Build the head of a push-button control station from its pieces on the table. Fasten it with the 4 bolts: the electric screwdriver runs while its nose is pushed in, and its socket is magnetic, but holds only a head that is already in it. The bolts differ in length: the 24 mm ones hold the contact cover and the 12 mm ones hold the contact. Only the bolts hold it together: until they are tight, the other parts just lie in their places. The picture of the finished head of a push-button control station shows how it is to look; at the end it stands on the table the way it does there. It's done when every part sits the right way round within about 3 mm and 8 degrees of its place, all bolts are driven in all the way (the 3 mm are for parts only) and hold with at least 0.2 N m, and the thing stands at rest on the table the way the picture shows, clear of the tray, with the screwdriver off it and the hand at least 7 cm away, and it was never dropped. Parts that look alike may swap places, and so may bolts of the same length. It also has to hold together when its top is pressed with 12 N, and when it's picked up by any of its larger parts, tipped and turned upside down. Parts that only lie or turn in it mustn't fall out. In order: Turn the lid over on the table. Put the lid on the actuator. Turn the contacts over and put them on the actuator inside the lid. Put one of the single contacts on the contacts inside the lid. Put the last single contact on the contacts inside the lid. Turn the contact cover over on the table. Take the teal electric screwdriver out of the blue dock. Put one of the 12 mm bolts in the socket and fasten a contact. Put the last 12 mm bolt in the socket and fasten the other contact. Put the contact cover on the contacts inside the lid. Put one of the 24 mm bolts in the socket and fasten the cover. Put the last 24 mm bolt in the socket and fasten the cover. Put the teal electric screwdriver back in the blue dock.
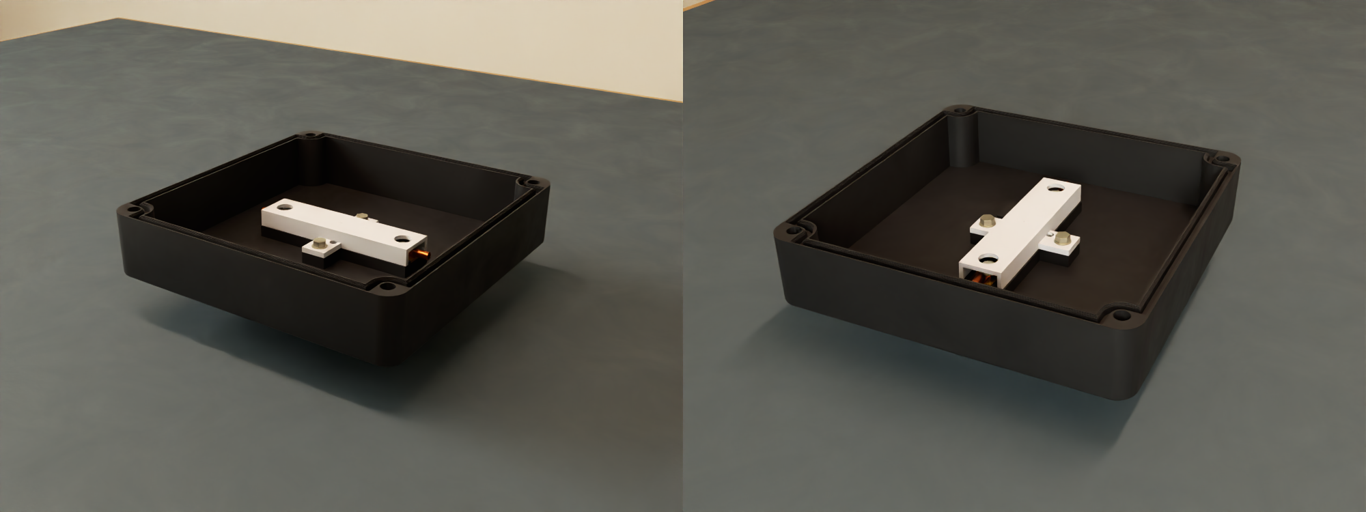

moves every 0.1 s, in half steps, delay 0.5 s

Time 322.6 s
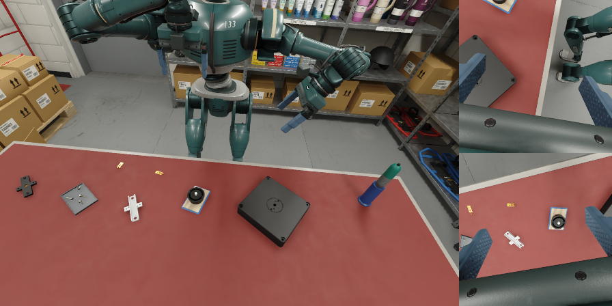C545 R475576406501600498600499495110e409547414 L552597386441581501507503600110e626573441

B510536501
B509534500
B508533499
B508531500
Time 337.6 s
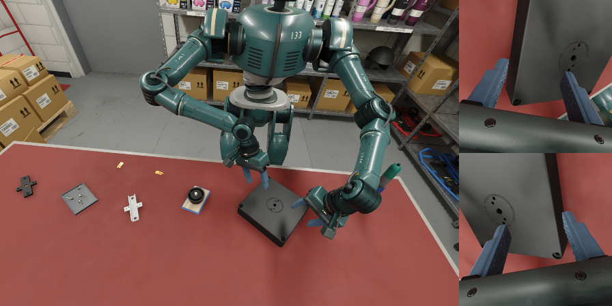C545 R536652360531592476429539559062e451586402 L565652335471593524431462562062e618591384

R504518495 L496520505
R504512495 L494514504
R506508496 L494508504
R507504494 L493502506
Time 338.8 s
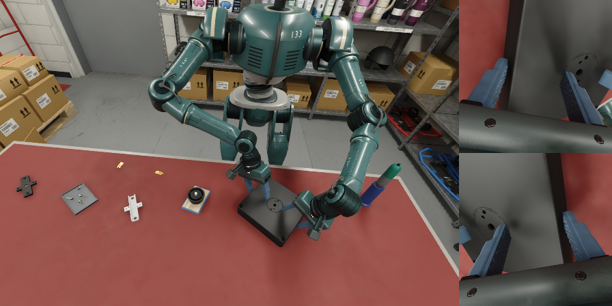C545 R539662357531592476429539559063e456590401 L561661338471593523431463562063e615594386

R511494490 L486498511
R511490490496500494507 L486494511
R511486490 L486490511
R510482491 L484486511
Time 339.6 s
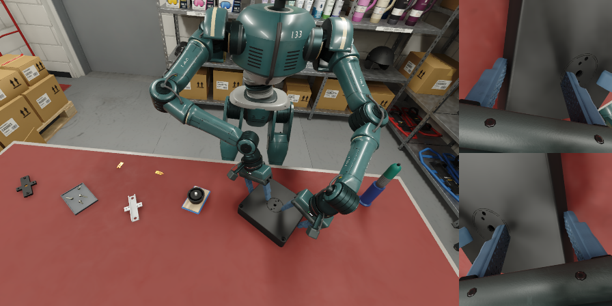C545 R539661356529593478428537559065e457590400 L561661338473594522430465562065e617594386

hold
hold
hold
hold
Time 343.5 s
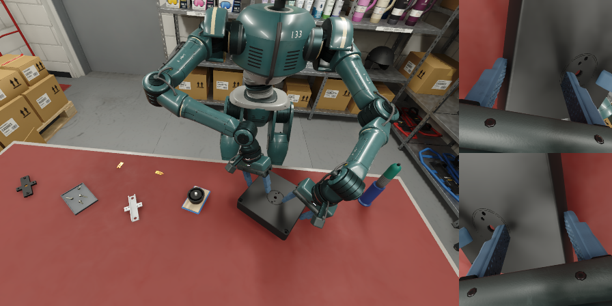C545 R536650357531593480423537553065e451584401 L559650341472594519424466556065e624591386

R491520500496482494500 L467524531504484506500
R500528500496488494500 L472530525503490508500
R508530497496494494500 L478532516
R512528497 L482530512
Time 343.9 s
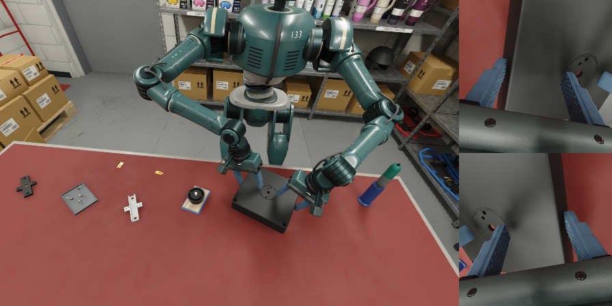C545 R528651359535593486415537538065e445582404 L554651347468594513415466541065e629594389

R516522498 L483526510502500505500
R517516496 L483518508
R517508496 L483510508
R517500496 L482504507
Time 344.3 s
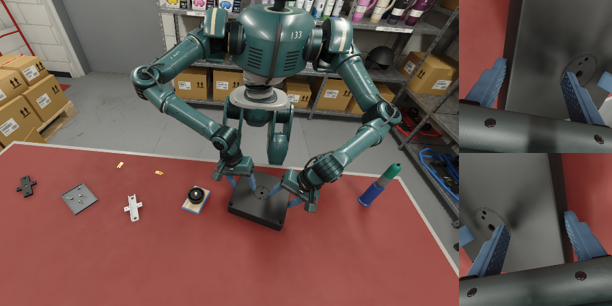C545 R525657360536593489412537530065e443584406 L551657350467594511412465533065e630597391

R517498496
hold
hold
hold
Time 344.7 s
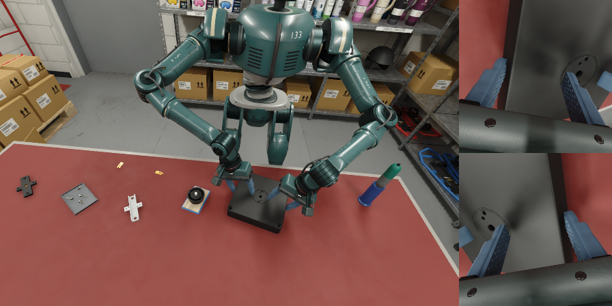C545 R525662360536593489412537530065e444587406 L551662350467594511412465533065e629599391

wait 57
R514498497 L484500506
R509498500 L489500506
R504498502 L494500504
R498498504 L499500502
R493498506 L504498500
R489494506501500498514 L510494498
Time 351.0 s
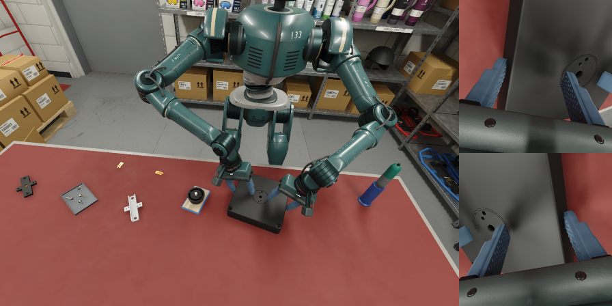C545 R525662360535593489412537530064e444587406 L551662350467594511412466533065e629599391

R484484506 L516484494
R482466505 L517466492
R482456507496494500490 L518454493498506504500
R482458505488482497500 L518456493494518508500
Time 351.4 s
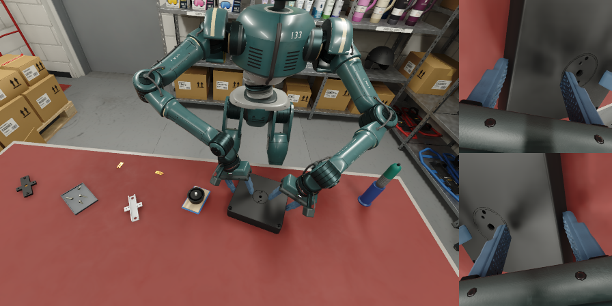C545 R524661361538592488413540529062e442587408 L552661350465593512413463533062e630599392

R485470504480468496500 L516470494488532517500
R488484503475456493500 L513486495483544523500
R491494505470452494515e476494525 L511496496482548527515
R491498505470456494500 L511500496481546524500
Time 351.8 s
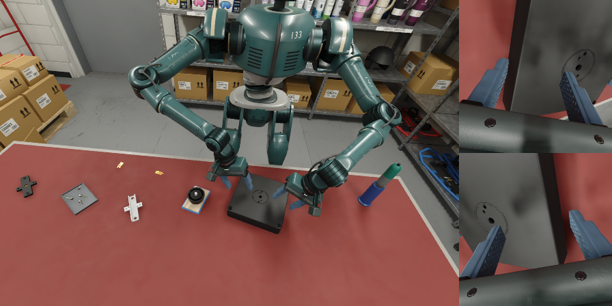C545 R521655362539591488413540527072e438584410 L555655349464593512414462535062e633596392

R492496503469458495526 L508500497482542522528
R492498503471460496500 L508498497482538522500
R492498503469462495516 L508498497479538524519
R490498502467462495500 L510496498478538525500
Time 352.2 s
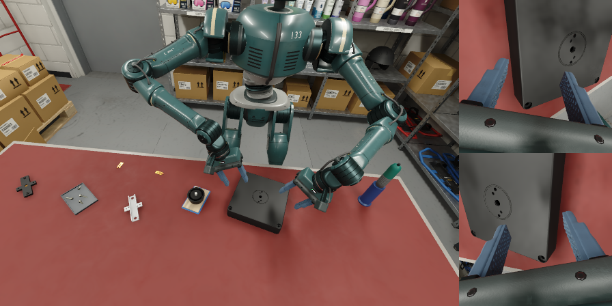C545 R518651363546587484411546495066e433582416 L559651349454588514434456561064e637596393

R490498502462458497500 L511496496475542528500
R488496503453450497500 L511496496468548534500
R487496505447446497500 L511496496462552538500
R487496505441448496500 L512496497458552541500
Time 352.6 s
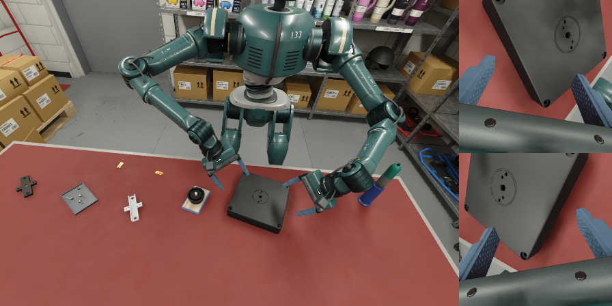C545 R516650364554582480420544460099e429582420 L561650349444581517462457582100e638599395

R488500503444454498500 L511500496460546537500
R488508503454462500500 L511508496467538531500
R493514501468474499500 L506516496475526522500
R495524502483486499500 L504524500489514510500
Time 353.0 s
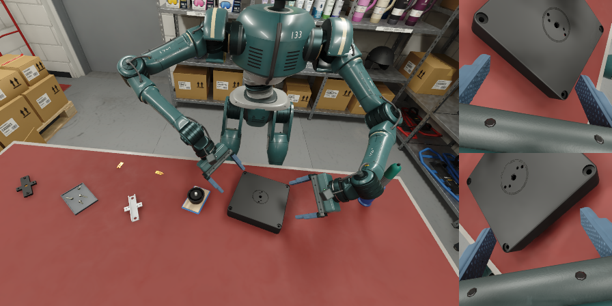C545 R514649366564573476441527424100e425585427 L564650348432571520501474596101e638602397

R499524502 L502524501497504503500
L500514500
hold
R500500500
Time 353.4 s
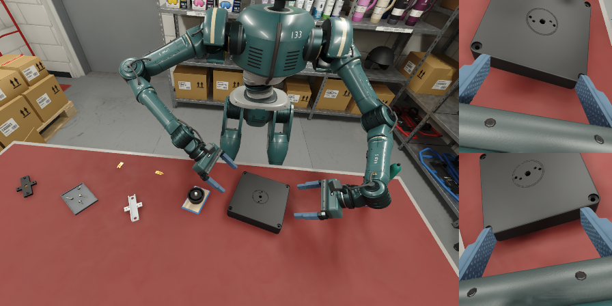C545 R511651367572563472465500407100e424590433 L567651348423560524531501595101e636605398

hold
hold
hold
hold
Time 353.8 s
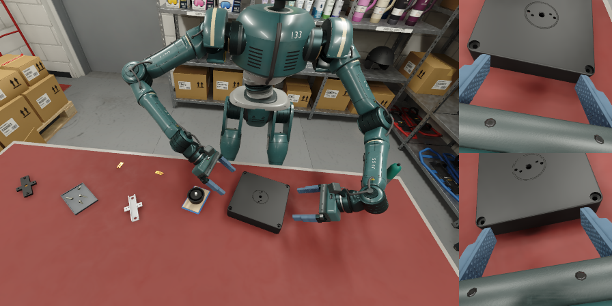C545 R511654367573562472467497406100e424592434 L567655348423559525533503594101e635606398

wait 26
R500502500 L500502500
R503506499 L497506501
R505512498 L495514502
R510522498 L492524503
R512532497498500499500 L489532504
R510532498 L489532504
R507528499 L492528503
R506522496 L495522502
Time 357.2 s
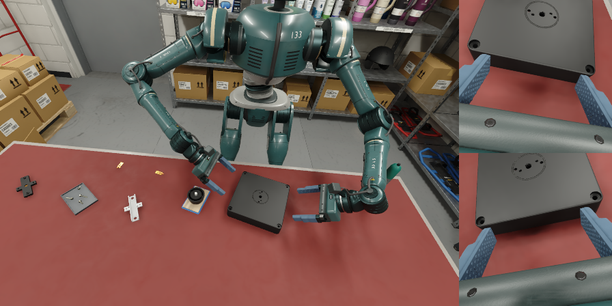C545 R512655367573562472467497406100e425593433 L567655348423559525533503594101e634607398

R508520497 L495520502
R506514496 L495514502
R505508498 L495510502
R508504497 L493504501
